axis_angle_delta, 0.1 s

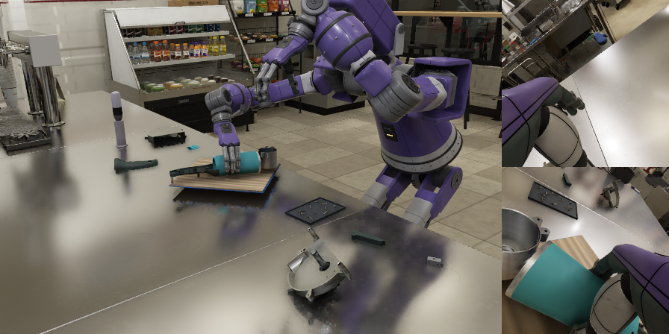R 526 -225 62, 1 0 -100, 33 94 0, 60, tips 15 12 124, 21 87 127, 4 87 125, -12 88 121. L 576 74 348, 0 0 -100, -100 0 0, 96, tips 15 12 123, 21 -106 124, 4 -106 125, -13 -107 122. Base. Camera 1281 970 572, -53 -77 -34, -82 58 -2

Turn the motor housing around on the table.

right position: -0.2 0.0 -0.9; rotation: 0.02 -0.07 1.00 1.5; gripper: 4.5; thumb: 0.0 4.1 -1.2; index: 0.0 -1.3 0.0; middle: 0.0 -1.8 -0.3; ring: 0.0 -0.9 0.0
left position: 0.0 0.0 0.0
